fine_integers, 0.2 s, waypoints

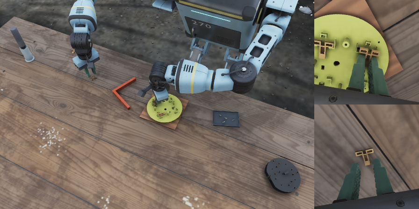R 457 -477 31, 0 0 -100, 91 -41 0, 22. L 470 -103 38, -8 -9 -99, -68 -72 12, 8. Base. Camera 1140 252 1068, -51 -27 -82, -44 90 -3
45725,-47714,3054,-26369,-17034,-5,2201,46989,-10319,3755,28135,-11139,-656,795,0,0,0

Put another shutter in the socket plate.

45688,-47679,3139,-26238,-17033,-85,2201,46963,-10243,3554,28230,-11015,-934,3,0,-24,-1
